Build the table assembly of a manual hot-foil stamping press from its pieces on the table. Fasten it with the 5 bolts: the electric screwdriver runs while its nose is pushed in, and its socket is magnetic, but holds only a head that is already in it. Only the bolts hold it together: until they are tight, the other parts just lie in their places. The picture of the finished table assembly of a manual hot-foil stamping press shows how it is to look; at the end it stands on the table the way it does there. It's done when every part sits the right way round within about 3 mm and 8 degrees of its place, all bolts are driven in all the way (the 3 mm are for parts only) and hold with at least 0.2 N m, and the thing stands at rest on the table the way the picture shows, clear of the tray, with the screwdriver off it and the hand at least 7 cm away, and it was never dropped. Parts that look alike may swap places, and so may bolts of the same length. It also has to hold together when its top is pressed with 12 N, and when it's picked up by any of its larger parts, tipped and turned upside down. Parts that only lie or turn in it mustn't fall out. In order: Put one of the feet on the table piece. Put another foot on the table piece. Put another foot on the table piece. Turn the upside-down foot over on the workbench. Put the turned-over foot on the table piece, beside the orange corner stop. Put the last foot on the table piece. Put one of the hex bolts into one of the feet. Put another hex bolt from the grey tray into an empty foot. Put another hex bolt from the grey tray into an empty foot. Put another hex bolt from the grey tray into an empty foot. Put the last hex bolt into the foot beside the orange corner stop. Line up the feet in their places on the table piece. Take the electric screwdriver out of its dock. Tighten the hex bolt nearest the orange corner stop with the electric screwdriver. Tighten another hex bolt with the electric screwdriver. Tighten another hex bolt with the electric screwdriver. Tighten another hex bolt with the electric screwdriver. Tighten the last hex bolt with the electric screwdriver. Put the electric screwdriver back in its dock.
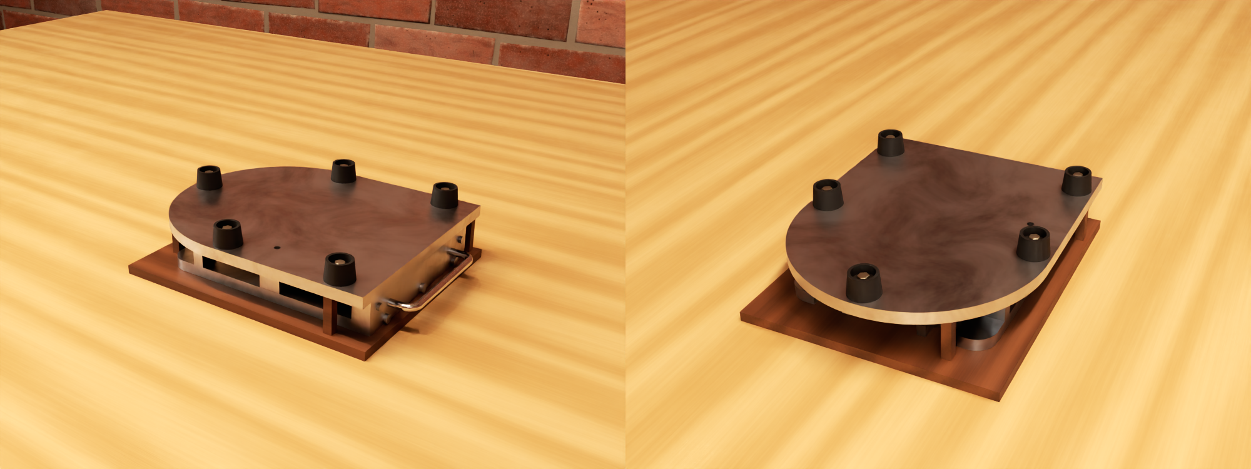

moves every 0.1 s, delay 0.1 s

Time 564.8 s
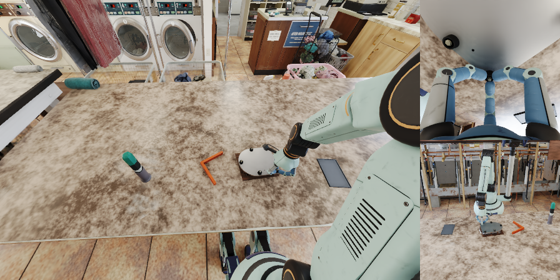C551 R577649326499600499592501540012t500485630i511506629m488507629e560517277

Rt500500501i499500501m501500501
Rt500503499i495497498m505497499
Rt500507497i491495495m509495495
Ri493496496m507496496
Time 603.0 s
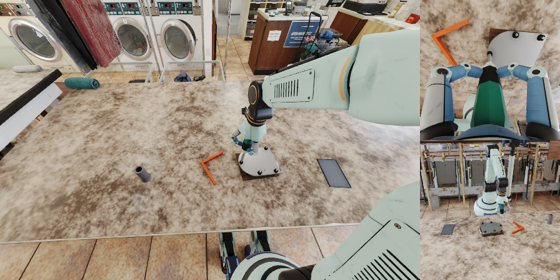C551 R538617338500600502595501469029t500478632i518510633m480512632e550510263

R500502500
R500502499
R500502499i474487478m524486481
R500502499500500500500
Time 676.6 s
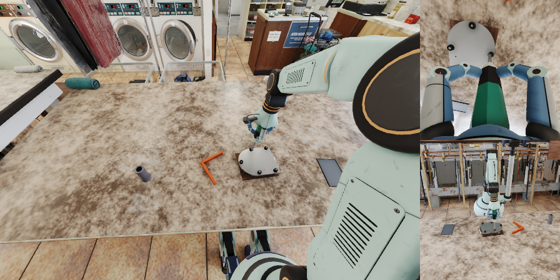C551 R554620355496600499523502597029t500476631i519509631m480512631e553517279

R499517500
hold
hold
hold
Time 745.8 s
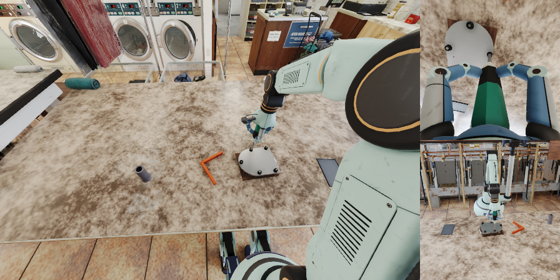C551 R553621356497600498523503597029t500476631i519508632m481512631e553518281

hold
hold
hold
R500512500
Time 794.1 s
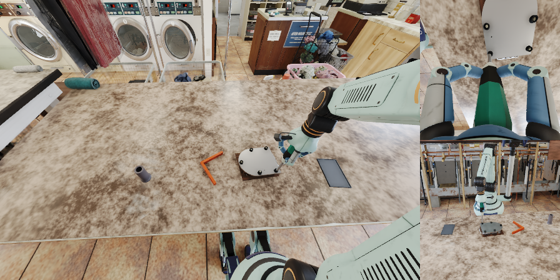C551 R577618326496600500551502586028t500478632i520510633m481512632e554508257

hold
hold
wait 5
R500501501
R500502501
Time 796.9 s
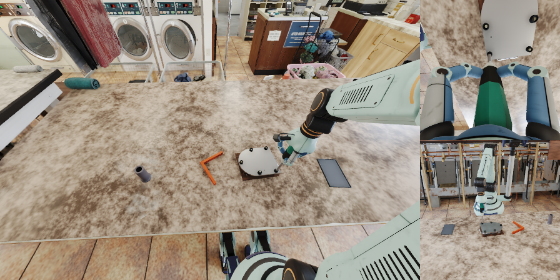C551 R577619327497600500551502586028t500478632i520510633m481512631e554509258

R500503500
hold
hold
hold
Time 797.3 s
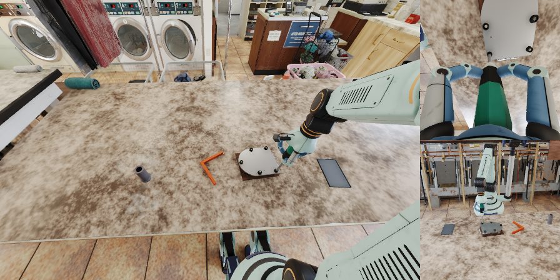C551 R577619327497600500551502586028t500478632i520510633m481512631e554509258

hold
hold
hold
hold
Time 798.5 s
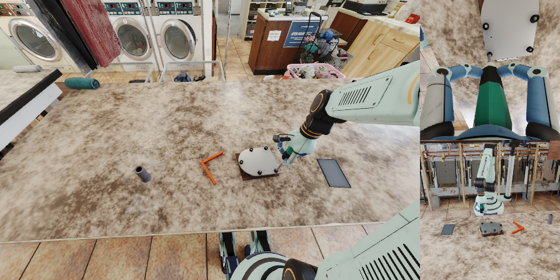C551 R577620327497600500551502586028t500478632i520510632m481512631e555509259

R500513500i473486478m523486481
R500516500
R500516499
R500516499t500518489
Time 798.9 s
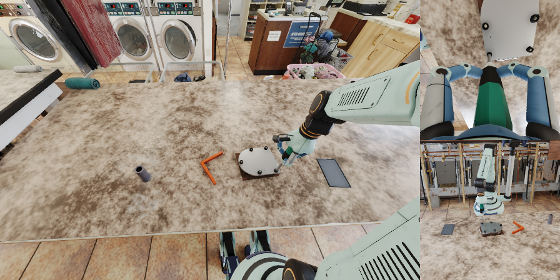C551 R577620327497600500551501586029t500477631i520510632m481512631e555509259

hold
hold
hold
hold
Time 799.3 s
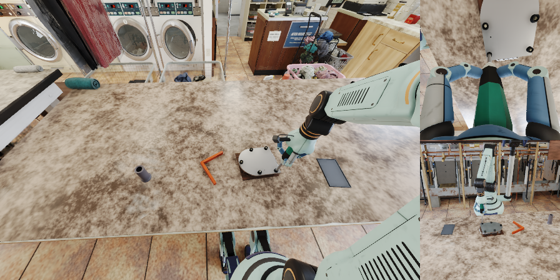C551 R577621327497600501551501586029t500477631i520510632m481512631e555509260

hold
hold
hold
hold
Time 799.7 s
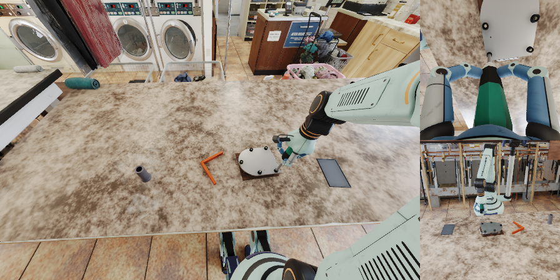C551 R577621327497600501551501586029t500477631i520510632m481512631e555509260

hold
hold
hold
hold
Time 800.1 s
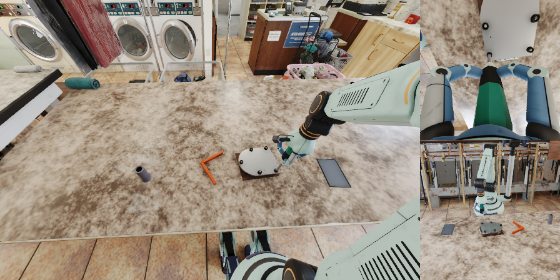C551 R577621327497600501551501586029t500477631i520510632m481512631e555509260

hold
hold
hold
hold
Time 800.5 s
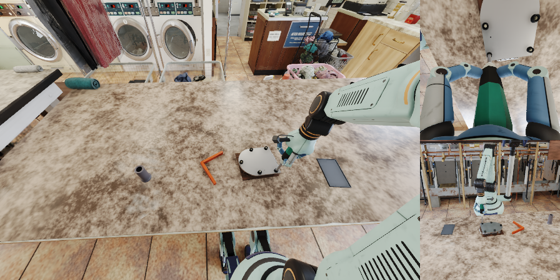C551 R577621327497600501551501586029t500477631i520510632m481512631e555509260

hold
hold
hold
R499513500
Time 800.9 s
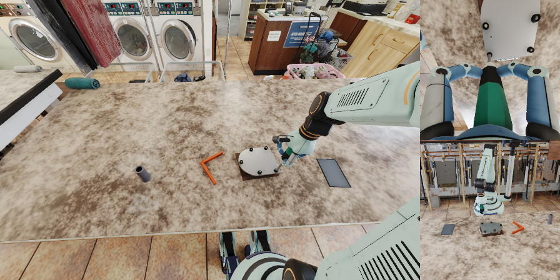C551 R577621327497600500550501586029t500477631i520509632m481512631e555509260

hold
hold
hold
hold
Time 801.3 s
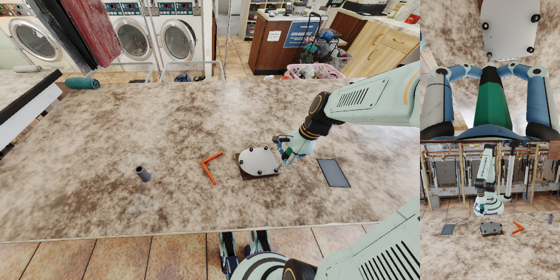C551 R577621327497600500551501586029t500477631i520509632m481512631e555509260

hold
hold
hold
hold
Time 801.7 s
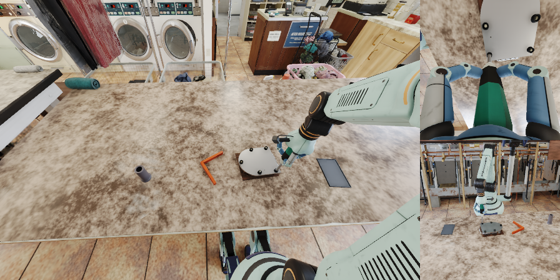C551 R577621327497600500551501586029t500477631i520509632m481512631e555509260

hold
R500512499
R500505499
R500497499
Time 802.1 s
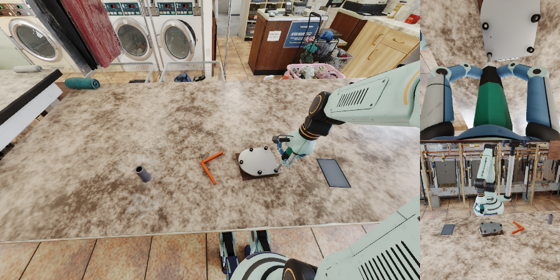C551 R577621327497600500551501586029t500477632i520509632m481512631e555509259

R499488500t500518488
R499484500
R500487500
hold
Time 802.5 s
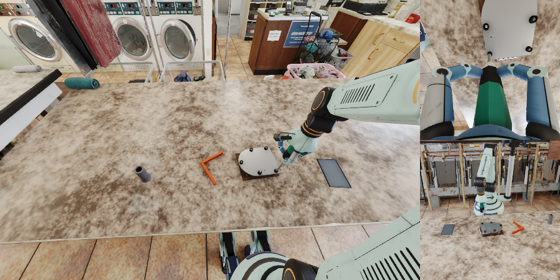C551 R577616326496600500551502586028t500478632i519510633m481511632e554508256

hold
hold
hold
hold
Ri474486477
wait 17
Rm524487480
hold
hold
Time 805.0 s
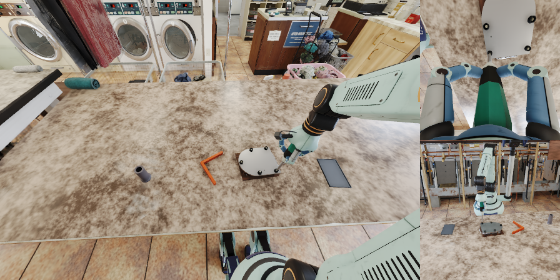C551 R577616327496600500551502586028t500478632i520510633m481511632e554508256

hold
hold
hold
hold
hold
Rt500518487
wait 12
R499498500
R496498500m524488480
R491497499
R483496498500501500500i474485477
R476494497500502500500
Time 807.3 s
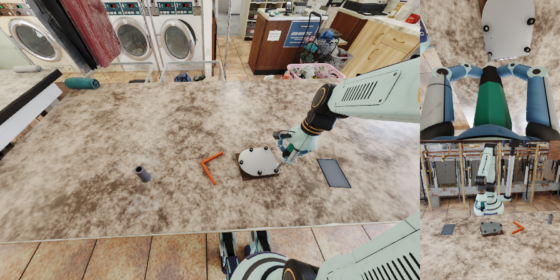C551 R574615326497600500551502586028t500478632i520510633m481512632e553508255

R471493497500503500500
R470494497
R474498497500502501500
R480501498
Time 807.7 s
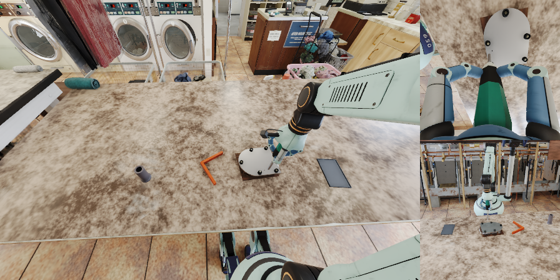C551 R562613325497600500554502584028t500478632i520509633m481512632e552507250

R486502499
R491502500
R495501500
R498501499
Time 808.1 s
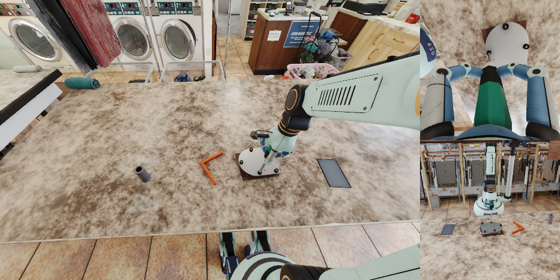C551 R556615325497600500555502584028t500478632i520509633m481512632e552507250

R499500499
hold
hold
hold
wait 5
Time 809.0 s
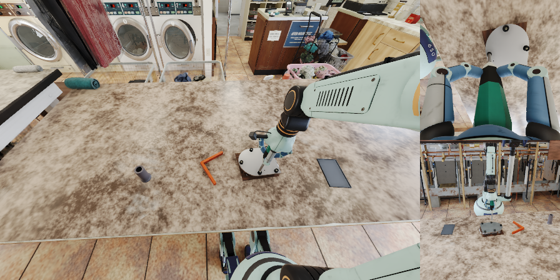C551 R556615325496600500555502584028t500478632i520509633m481512632e552507250

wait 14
R501500500
R502501499
R503503499
R503503499501500500500
R502503500
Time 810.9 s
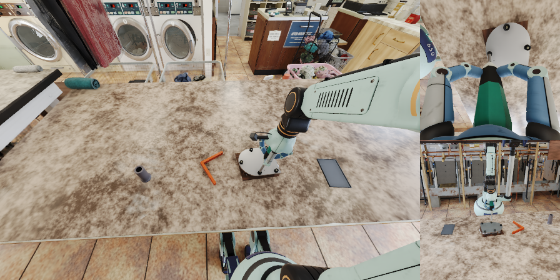C551 R557616324496600500555502584028t500478632i520509633m481512632e552507251

hold
R500501500
R500501500
R500501499
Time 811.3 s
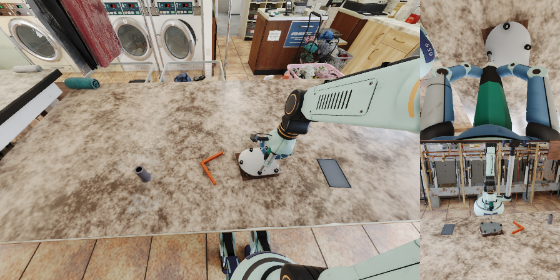C551 R557618324496600501555502584028t500478632i520509633m481512632e552507251

R500501499
hold
R501500500
R501500499
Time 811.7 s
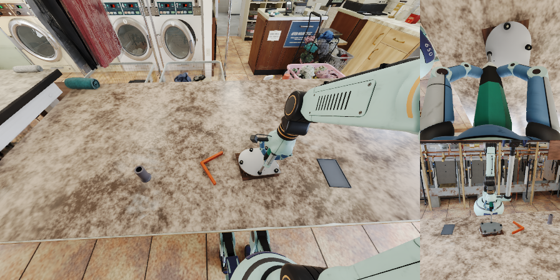C551 R557618324496600501555501584028t500478632i520509633m481512632e552507251

hold
hold
hold
R500500499
hold
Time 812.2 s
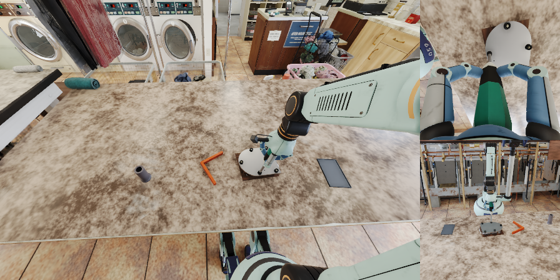C551 R557618324496600501555501584028t500478632i520509633m481512632e552507251

hold
hold
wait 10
R500501499
R500502499
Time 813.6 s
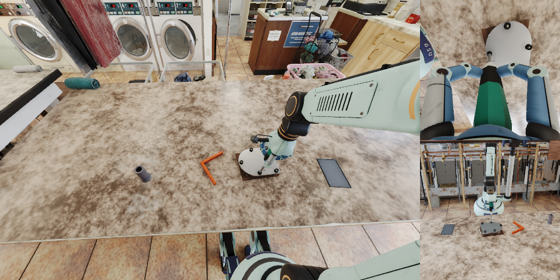C551 R557618324496600501555501584028t500478632i520509633m481512631e552507251

R500503500m523488481
R500503500
R500503500
R500503499
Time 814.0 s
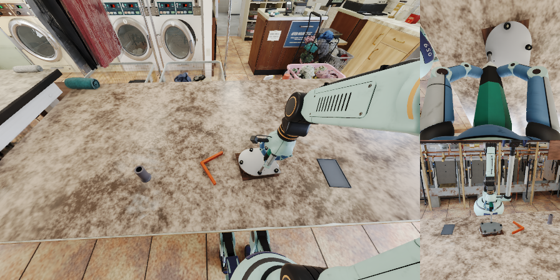C551 R557619324496600501555501584028t500478632i520509633m481512631e552507251

hold
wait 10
R500502500
R500503500
hold
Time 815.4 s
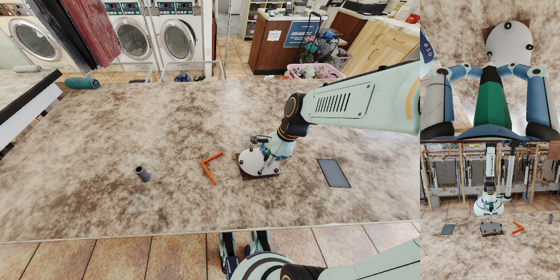C551 R557619324496600501555501584028t500478632i520509633m481512631e552507252

R500503500
R500503500i474486477
hold
hold
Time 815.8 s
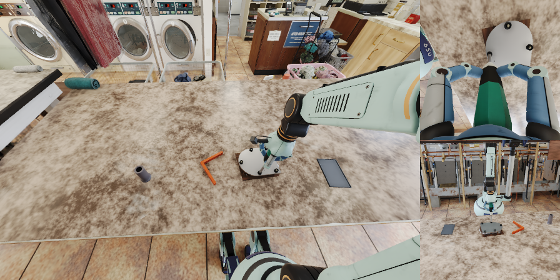C551 R558619324496600501555501584028t500478632i520509633m481512631e552507252

hold
hold
hold
hold
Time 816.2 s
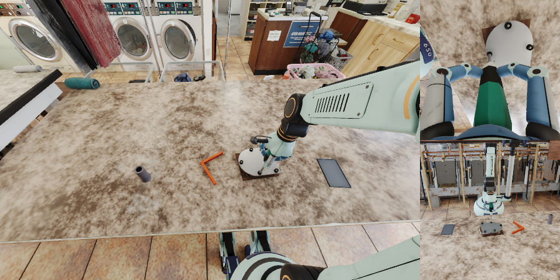C551 R557619324496600501555501584028t500478632i520509633m481512631e552507252

hold
hold
hold
hold
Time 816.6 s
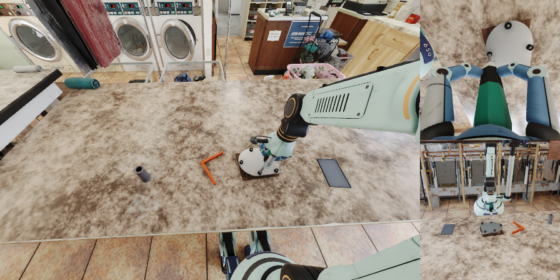C551 R557619324496600501555501584028t500478632i520509633m481512631e552507252

R500503500
R500506500
R500508500
R500509500
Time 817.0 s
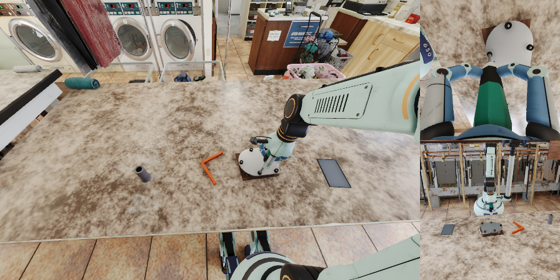C551 R558620324496600501555501584028t500478632i520510633m481512631e552507253

R500511500i474486478
R500513500t500518488i473486478m523486481
R500515500
R500515500
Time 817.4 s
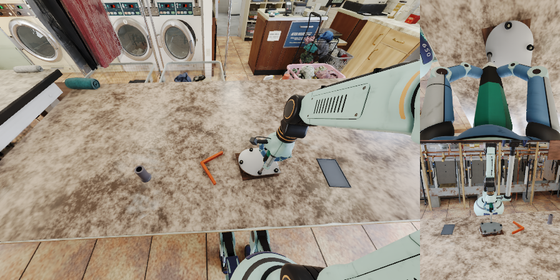C551 R558621324496600501555501584029t500477631i520509632m481512631e552507253

hold
hold
hold
hold
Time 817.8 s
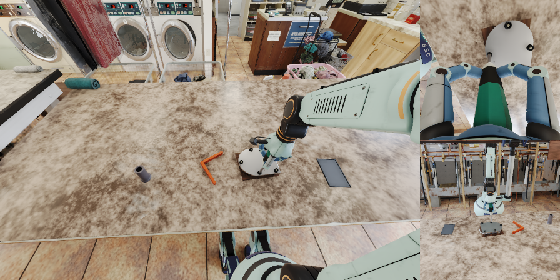C551 R558621324496600501555501584029t500477631i520509632m481511631e552507253

hold
hold
hold
hold
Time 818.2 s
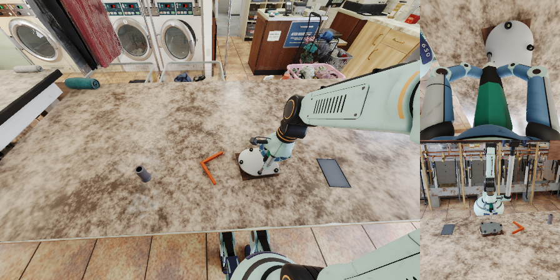C551 R558621324496600501555501584029t500477631i520509632m481511631e552507253

hold
hold
hold
hold
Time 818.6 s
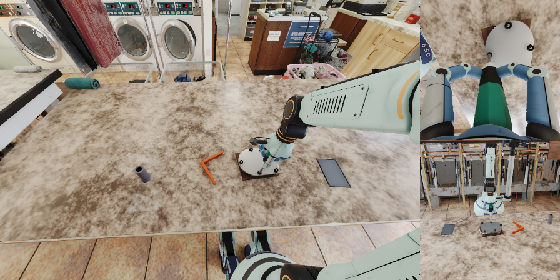C551 R558621324496600501555501584029t500477631i520509632m481511631e552507254

hold
hold
hold
hold
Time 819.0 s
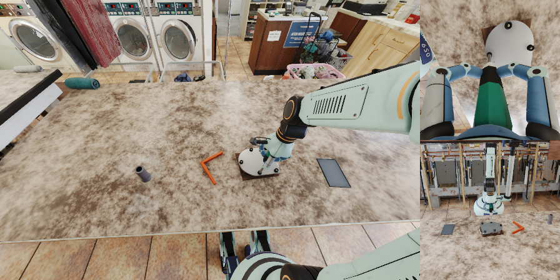C551 R558621324496600501555501584029t500477631i520509632m481512631e552507254

Rm522486482
Ri473487478
hold
hold
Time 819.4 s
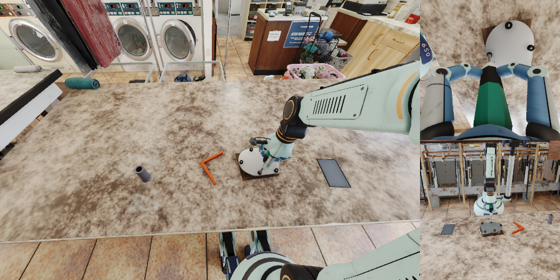C551 R558621324496600501554501584029t500477631i520509632m481512631e552507254

hold
hold
hold
hold
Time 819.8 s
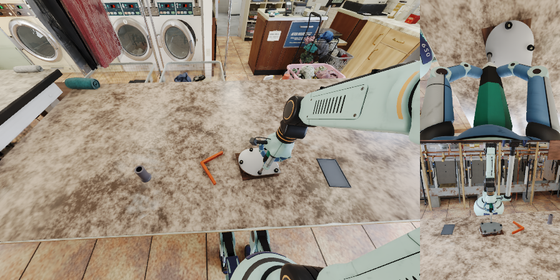C551 R558621324496600501555501584029t500477631i520509632m481512631e552507254

hold
hold
hold
R500511500
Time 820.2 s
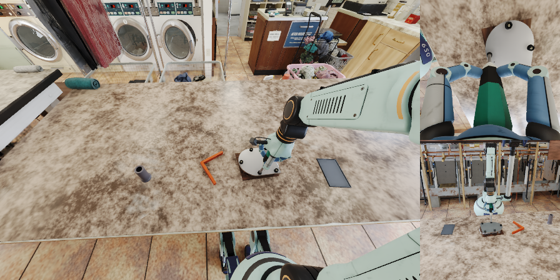C551 R558621324496600501555501584029t500477631i520509632m481512631e552507254

R500505500
R500498500
R500489500
R499483500
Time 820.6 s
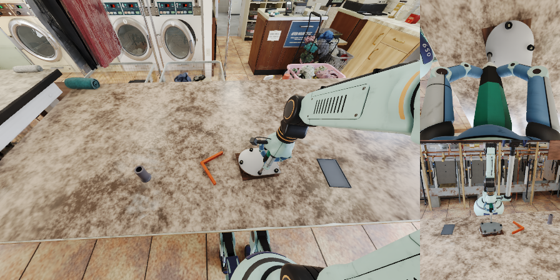C551 R558620324496600501555501584028t500478632i520509633m481512631e552507252

R499486500m523486480
R500494500
hold
hold
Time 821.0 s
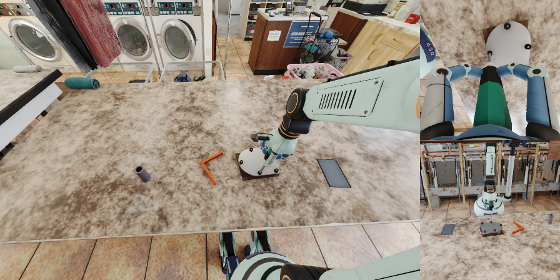C551 R557616324496600501555501584028t500478632i520509633m481512631e552507250

hold
hold
hold
hold
hold
hold
hold
hold
hold
hold
hold
hold
Rm523487480
hold
hold
hold
hold
hold
hold
hold
hold
hold
hold
Rt500518487
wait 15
Ri474486478
hold
hold
hold
hold
hold
hold
hold
hold
R500498500
R501496498
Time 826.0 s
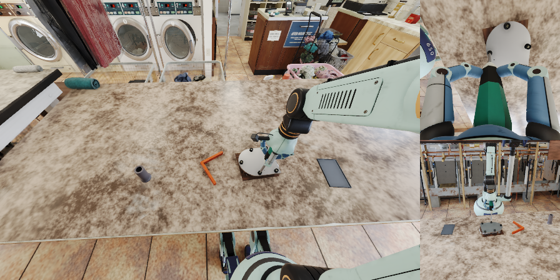C551 R557616324496600501555502584028t500478632i520509633m481512631e552507250

R502492496
R503485493
R504479490
R505475488
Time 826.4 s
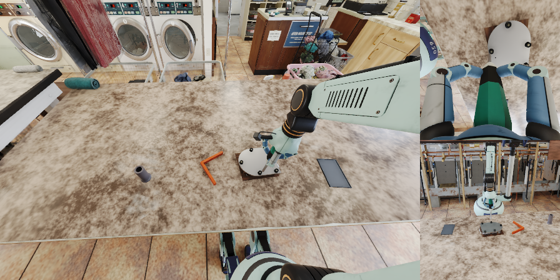C551 R559610321496600501555501584028t500478632i520509633m481512631e551506244

R506474487
R506478488
R505484490
R503492493
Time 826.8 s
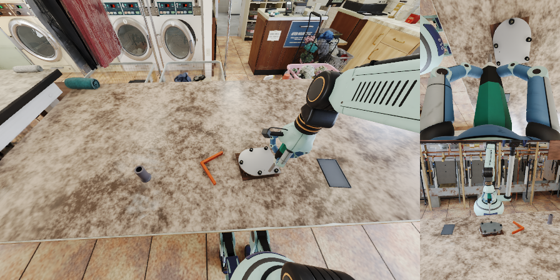C551 R561601316496600501555501584028t500478632i520509633m481512631e550505236

R503499494
R502502495
R501501497
Rm524488480
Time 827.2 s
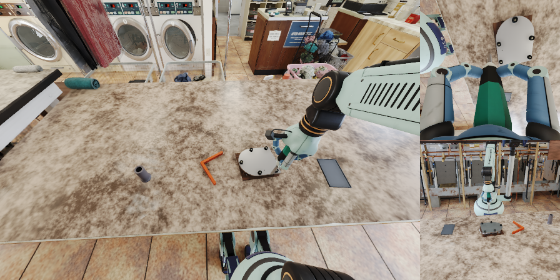C551 R562602314496600501555501584028t500478632i520509633m481512631e549505234

hold
hold
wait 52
R496499500500499500500
R491499501500497500500
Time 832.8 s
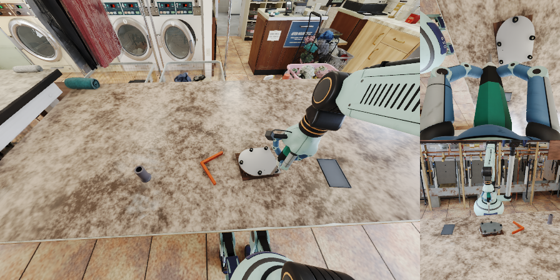C551 R562602314496600501555502584028t500478632i520509633m481512631e549505234

R481498502500494499500
R472498504500490499500
R462498505500487500500
R455498505500485501500
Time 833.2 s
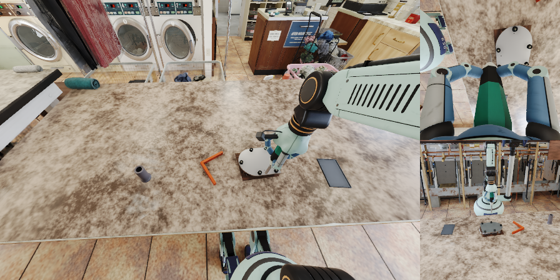C551 R552601315498600500545501590028t500478632i520509633m481512631e552505235

R450499504500483501500
R448499504500482501500
R448498504500483501500
R449498504500483501500
